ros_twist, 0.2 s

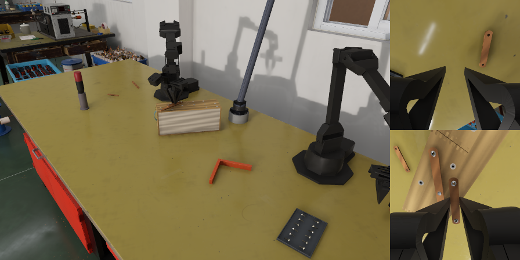R 327 -103 160, 1 2 -100, -5 100 2, 12. L 178 710 71, 13 -4 -99, -52 85 -10, 28. Camera 1002 781 664, -58 -64 -50, -74 67 1

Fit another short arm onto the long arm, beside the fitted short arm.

right_twist: {linear: {x: 0.000, y: 0.000, z: 0.000}, angular: {x: 0.00, y: 0.00, z: 0.00}}
right_gripper: {position: 0.008}
left_twist: {linear: {x: -0.156, y: 0.076, z: -0.046}, angular: {x: 0.09, y: 0.35, z: 0.20}}
left_gripper: {position: 0.028}
